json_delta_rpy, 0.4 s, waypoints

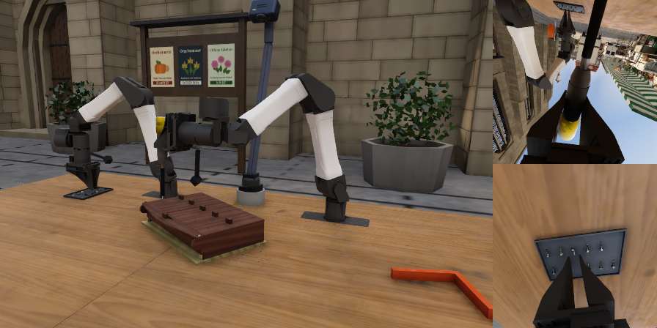R 138 -581 25, 1 -3 -100, 100 8 0, 16. L 300 -154 229, -18 -98 2, 98 -18 2, 29. Camera 1119 433 368, -91 -37 -19, -38 93 1

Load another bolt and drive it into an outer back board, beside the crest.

{"right": {"position": {"x": -0.6, "y": 2.3, "z": -2.0}, "rotation": {"roll": 0.9, "pitch": 0.2, "yaw": 0.0}, "grip": 0.17}, "left": {"position": {"x": 0.0, "y": 0.0, "z": -0.1}, "rotation": {"roll": 0.1, "pitch": 0.1, "yaw": 0.0}, "grip": 0.32}}
